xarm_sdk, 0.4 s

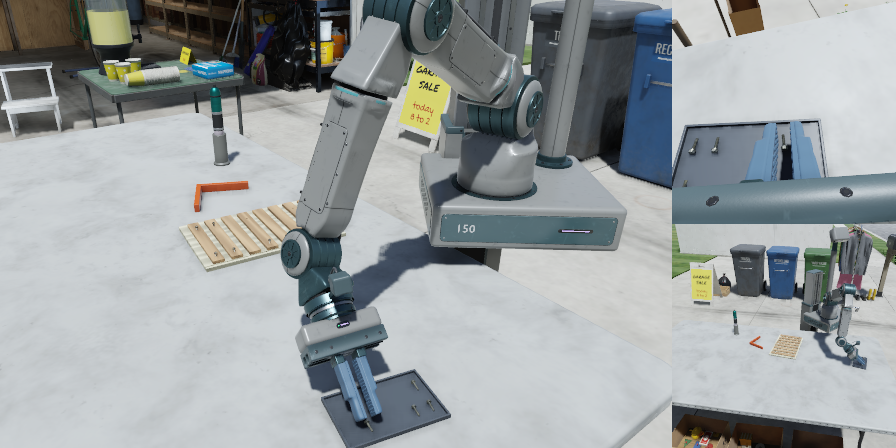R 567 -247 32, 69 37 -62, 47 -88 0, 11. Base. Camera 1093 -254 556, -89 -5 -44, -6 100 0
arm.set_servo_cartesian([566.6, -246.9, 31.8, -179.9, -52.0, 28.1])
arm.set_gripper_position(85)
base.move(0.0, 0.0, 0.0)

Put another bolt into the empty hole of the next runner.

arm.set_servo_cartesian([564.0, -247.0, 20.3, -179.9, -52.0, 30.6])
